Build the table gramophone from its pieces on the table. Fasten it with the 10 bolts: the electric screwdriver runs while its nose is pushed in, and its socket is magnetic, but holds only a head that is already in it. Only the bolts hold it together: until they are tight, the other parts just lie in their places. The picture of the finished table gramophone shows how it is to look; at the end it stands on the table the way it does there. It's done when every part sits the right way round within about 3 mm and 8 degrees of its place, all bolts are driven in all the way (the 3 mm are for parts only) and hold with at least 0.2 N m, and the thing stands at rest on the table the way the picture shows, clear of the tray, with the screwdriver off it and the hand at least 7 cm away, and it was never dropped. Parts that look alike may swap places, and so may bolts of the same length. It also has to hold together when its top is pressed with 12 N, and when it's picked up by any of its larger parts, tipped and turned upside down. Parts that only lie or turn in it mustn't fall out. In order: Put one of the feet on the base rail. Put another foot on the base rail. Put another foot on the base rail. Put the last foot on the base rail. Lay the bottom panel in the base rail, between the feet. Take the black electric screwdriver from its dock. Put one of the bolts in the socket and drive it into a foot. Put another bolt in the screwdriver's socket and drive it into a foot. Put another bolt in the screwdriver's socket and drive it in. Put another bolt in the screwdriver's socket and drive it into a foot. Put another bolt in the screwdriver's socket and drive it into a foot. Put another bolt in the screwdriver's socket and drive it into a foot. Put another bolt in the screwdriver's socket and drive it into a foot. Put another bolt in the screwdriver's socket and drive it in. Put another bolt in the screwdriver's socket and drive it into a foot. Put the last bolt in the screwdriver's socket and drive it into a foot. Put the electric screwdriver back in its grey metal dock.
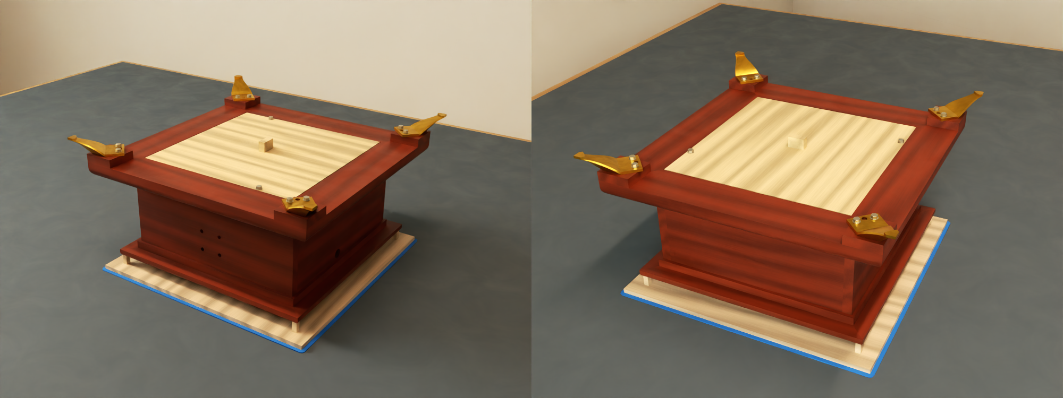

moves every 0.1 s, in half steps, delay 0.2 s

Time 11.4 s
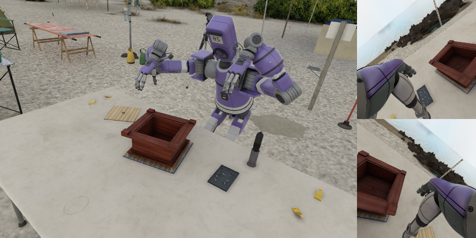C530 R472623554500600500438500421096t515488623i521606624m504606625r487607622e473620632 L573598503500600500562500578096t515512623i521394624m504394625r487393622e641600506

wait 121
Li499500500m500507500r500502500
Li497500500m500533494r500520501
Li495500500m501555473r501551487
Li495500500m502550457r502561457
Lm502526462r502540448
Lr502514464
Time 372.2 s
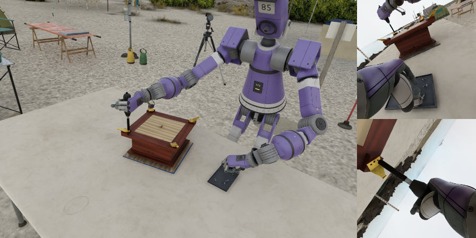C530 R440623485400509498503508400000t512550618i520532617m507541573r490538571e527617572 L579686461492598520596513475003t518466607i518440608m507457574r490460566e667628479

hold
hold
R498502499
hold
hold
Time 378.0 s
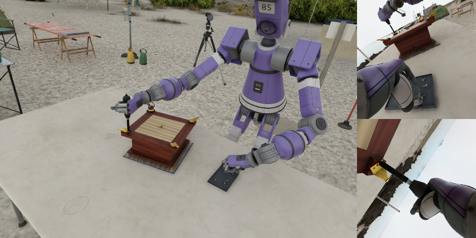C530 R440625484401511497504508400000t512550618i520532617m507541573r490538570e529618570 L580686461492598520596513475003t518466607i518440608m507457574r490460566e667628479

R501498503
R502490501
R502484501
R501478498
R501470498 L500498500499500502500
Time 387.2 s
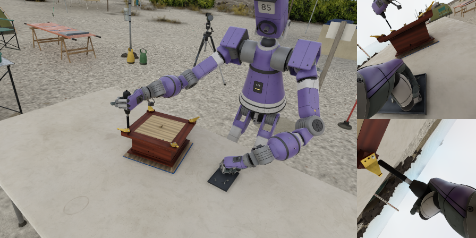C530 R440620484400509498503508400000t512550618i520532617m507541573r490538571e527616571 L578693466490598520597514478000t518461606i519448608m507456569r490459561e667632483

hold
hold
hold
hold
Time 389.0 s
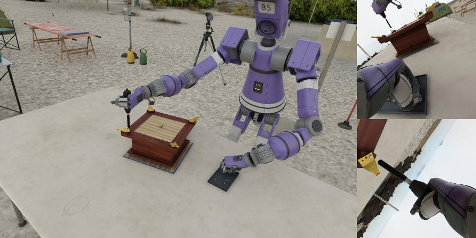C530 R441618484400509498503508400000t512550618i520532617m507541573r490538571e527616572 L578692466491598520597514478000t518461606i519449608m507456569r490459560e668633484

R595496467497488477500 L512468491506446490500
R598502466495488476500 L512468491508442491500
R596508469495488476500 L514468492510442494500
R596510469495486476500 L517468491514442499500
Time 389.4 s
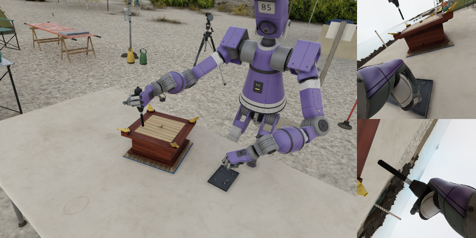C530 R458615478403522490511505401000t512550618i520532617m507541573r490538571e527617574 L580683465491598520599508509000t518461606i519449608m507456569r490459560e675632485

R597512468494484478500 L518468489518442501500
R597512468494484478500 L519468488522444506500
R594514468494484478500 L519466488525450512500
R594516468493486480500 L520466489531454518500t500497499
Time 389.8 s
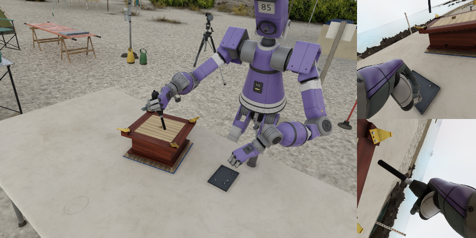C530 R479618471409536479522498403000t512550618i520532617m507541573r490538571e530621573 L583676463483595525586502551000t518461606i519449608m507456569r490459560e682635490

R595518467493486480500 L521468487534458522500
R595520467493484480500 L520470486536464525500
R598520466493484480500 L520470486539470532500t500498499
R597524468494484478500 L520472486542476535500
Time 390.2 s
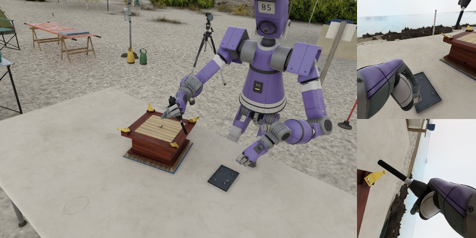C530 R500622464419548467532489406000t512550618i520532617m507541573r490538570e536626571 L586668460461585535563497578000t517461606i519449608m507456569r490459560e687637496

R597522468494484478500 L520474486540480539500e517508531
R597522468493484480500 L510476490535484536500
R597520468493484480500 L499476495529488530500
R590518471495484481500 L485476498520492521500
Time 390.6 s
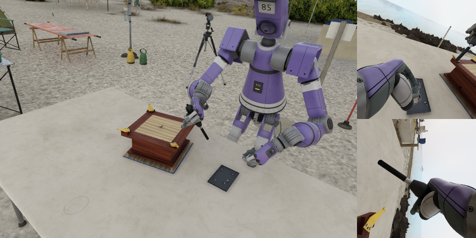C530 R522628456431557455541479411000t512550618i520532617m507541573r490538570e543631567 L590661458434558547549486586000t517461606i519449608m507456569r490459560e692638502

R582516473495486481500e520506486 L473476503512496511500
R564512477495488485500e506498490 L469478505506498506500
R544510484499492490500 L472484505
R524504491499496495500 L482490503
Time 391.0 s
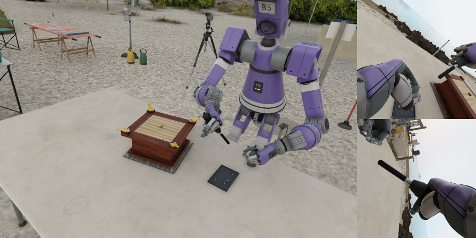C530 R540632450444563446547470417000t512550618i520532617m507541573r490538570e550634564 L587655457423539550546480586000t517461606i519449608m507456569r490459560e690640505

R511500497499498497500
hold
L500500500
hold
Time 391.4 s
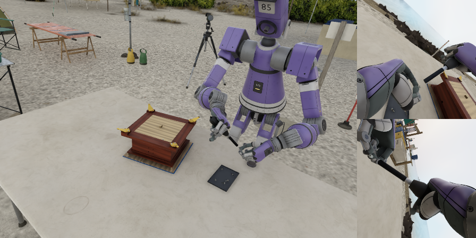C530 R549634446450565442548465420000t512550618i520532617m507541573r490538570e551634563 L583652458422537551546479586000t517461606i519449608m507456569r490459560e687641504

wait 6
Li500502499
hold
hold
hold
hold
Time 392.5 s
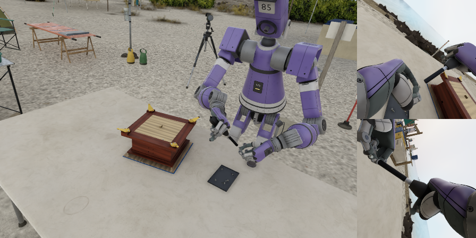C530 R549634446450565442549465420000t512550618i520532617m507541573r490538570e551634563 L583652458422537551546479586000t517461606i519449608m507456569r490459560e687641504

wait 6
Lt500497498
hold
hold
hold
hold
hold
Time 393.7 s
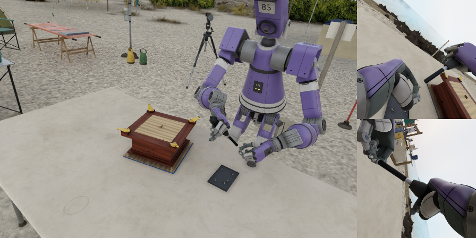C530 R549634446450565442549465420000t512550618i520532617m507541573r490538570e551634563 L583652458422537551546479586000t517461606i519449608m507456569r490459560e687641504

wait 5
L498500499504504500500
L498500499509508500500
L497500498513514501500
L495500497519520499500
L495498497521522500500
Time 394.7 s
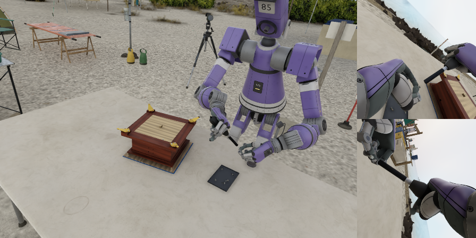C530 R549634446450565442549465420000t512550618i520532617m507541573r490538570e551634563 L582652458424534556550476583000t517461606i519449608m507456569r490459560e686640503

L495498497520520502500
L497498498515514502500t501498499
L497496498512510500500
hold
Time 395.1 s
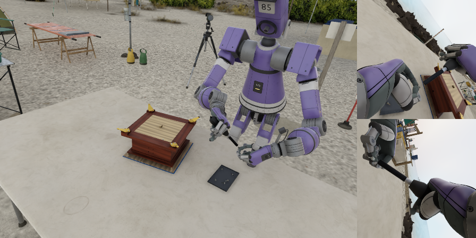C530 R549634446450565442549465420000t512550618i520532617m507541573r490538570e551634563 L581651458433524571562465570000t517461606i519448608m507456569r490459560e681638496

hold
hold
hold
hold
hold
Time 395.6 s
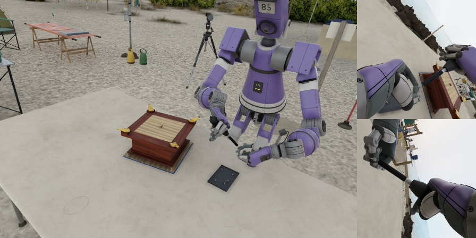C530 R549634446450565442549465420000t512550618i520532617m507541573r490538570e551634563 L581651458436521574564462567000t517461606i519448608m507456569r490459560e679637493

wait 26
L500498500
L498494499
L496492500
L496492500
L496494500500502500500
L496496500
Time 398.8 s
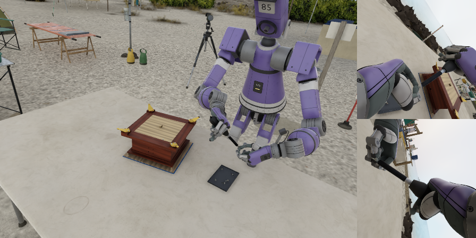C530 R549634446450565442549465420000t512550618i520532617m507541573r490538570e551634563 L581650457436522573564462567000t517461606i519448608m507456569r490459560e679637493

L496496500
L497496501
hold
L497500501
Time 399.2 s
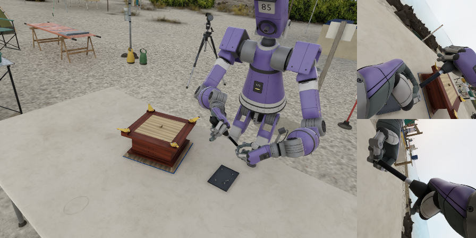C530 R549634446450565442549465420000t512550618i520532617m507541573r490538570e551634563 L580649457436522574564462566000t517461606i519448608m507456569r490459560e678637492

hold
L498500499
L499498497
L498500499
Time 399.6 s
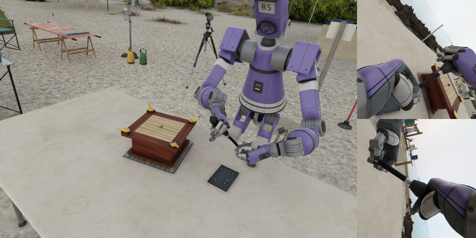C530 R549634446451565442549465420000t512550618i520532617m507541573r490538570e551634563 L579649458436521574564462566000t518461606i519448608m507456569r490459560e678637492

hold
L498500499
L501500498501498498500
L500500500503496495500
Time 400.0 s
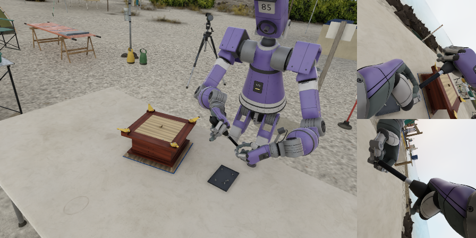C530 R549634446451565442549465420000t512550618i520532617m507541573r490538570e551634563 L579649457436521574564462566000t517461606i519448608m507456569r490459560e678637492

L499500502504496489500
L501498503506494485500
L502496501507494483500
L502498501507494483500
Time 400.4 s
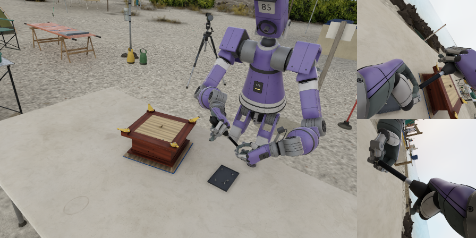C530 R549634446450565442549465420000t512550618i520532617m507541573r490538570e551634563 L579649457436522573562459567000t517461606i519448608m507456569r490459560e678636491

L500498500505494487500
L499498502503498490500
L500500500
L506504501
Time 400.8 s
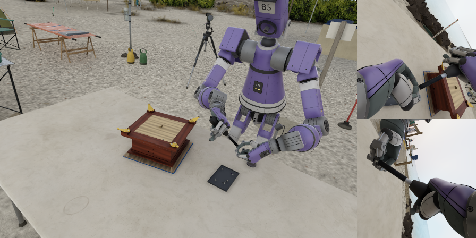C530 R549634446451565442549465420000t512550618i520532617m507541573r490538570e551634563 L579649457435526572554449567000t517461606i519448608m507456569r490459560e680635489

L511510501
L513514501
L514512499
L512510500
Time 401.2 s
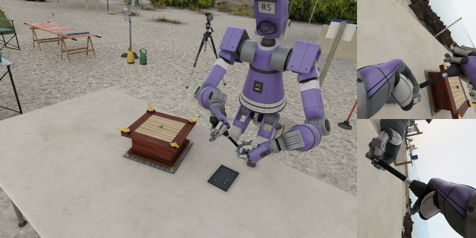C530 R549634446450565442549465420000t512550618i520532617m507541573r490538570e551634563 L580650458436527572552447567000t518461606i519449608m507456569r490459560e680634489

L509510500t500499500i501502499
Lt500499500
hold
hold
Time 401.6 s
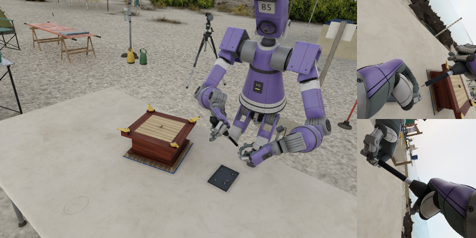C530 R549634446450565442549465420000t512550618i520532617m507541573r490538570e551634563 L583652458436527572552447567000t518460605i519449608m507456568r490459560e682635490

hold
hold
hold
hold
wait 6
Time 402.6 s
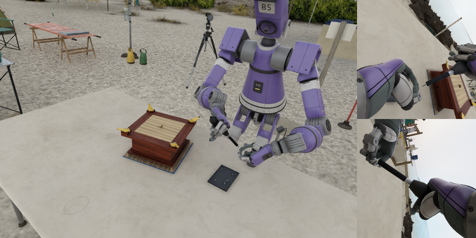C530 R549634446450565442549465420000t512550618i520532617m507541573r490538570e551634563 L583652458436527572552447567000t518460606i520450608m507456568r490459560e682635490

hold
hold
hold
hold
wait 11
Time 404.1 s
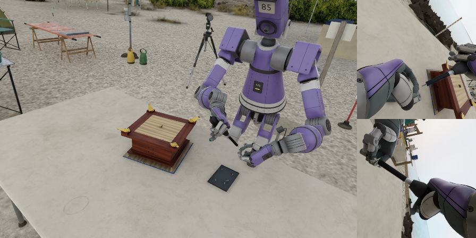C530 R549634446450565442549465420000t512550618i520532617m507541573r490538570e551634563 L583652458436527572552447567000t518460606i520450608m507456568r490459560e682635490

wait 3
R496498502 L502500501
R482494508501502498500 L508498498t500501500i500499499m500501501r500500502
R462490515499504497500 L516496493t499504501i499494500m500501504r500501504
R436484523496504495500 L522492490t500506501i499491500m499500505r500501505
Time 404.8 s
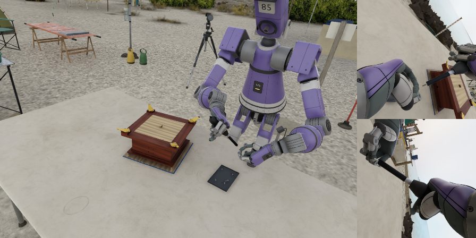C530 R548634447450565442548465420000t512550618i520532617m507541573r490538570e551634563 L583652458436527572552447567000t518460606i520450608m507456569r490459561e682635491

R416480530496506495500 L529490486i498492501m499500504
R408480535499508495500 L539488481t500503500i499496500
R406480536498508496500 L548488477m500500501
R404482539498510499500 L553484475
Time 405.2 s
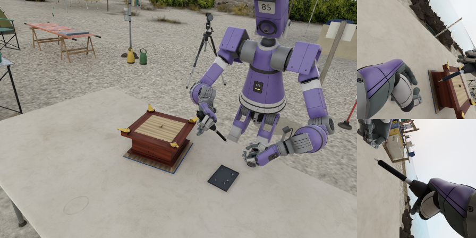C530 R533630452450564442544462419000t512550618i520532617m507541573r490538570e544632568 L589650455436527572552447567002t518466606i519441608m506457574r490460566e685633490

R405484540501512503500 L550482478
R404486539503512506500 L550482478
R403486537505512507500 L551482476
R404486535507514511500 L547484478
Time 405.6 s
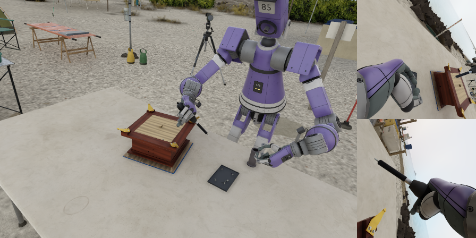C530 R514627460446564445539461416000t512550618i520532617m507541573r490538570e535627576 L598647450436528571552447567003t518466606i518440608m506457574r490460566e692630489

R407486534507516516500 L542486483
R405486538510518519500 L534490485
R404486539510518522500 L526492487
R403486537513518526500 L517494491
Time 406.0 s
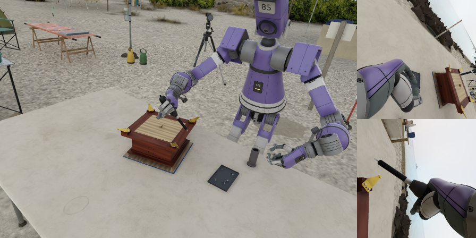C530 R493624468435560454533468411000t512550618i520532617m507541573r490538570e528621581 L609644446436528571552447567003t518466606i518440608m506457574r490460566e697627488

R407490534514520529500 L510494494
R408488533514520531500
R406488532516522537500
R408488533518522540500
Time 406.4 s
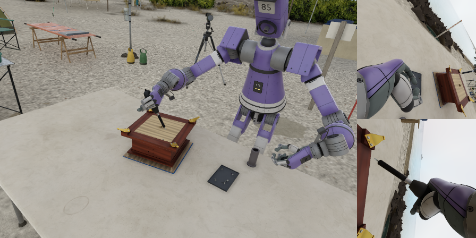C530 R471621476419550469525481405000t512550618i520532617m507541573r490538570e525616583 L613642444436528572552447567003t518466606i518440608m506457574r490460566e699625488

R412490533518522540500
R418492531518520538500
R433498524514516531500
R456510516509510521500 L502500501
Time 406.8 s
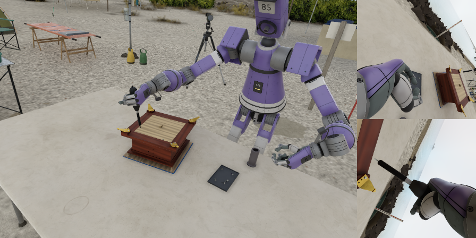C530 R447618485403523490510501401000t512550618i520532617m507541573r490538570e524615580 L613642444436528572552447567003t518466606i518440608m506457574r490460566e699625488

R480520507503506511500
hold
hold
R503500499 L500500500
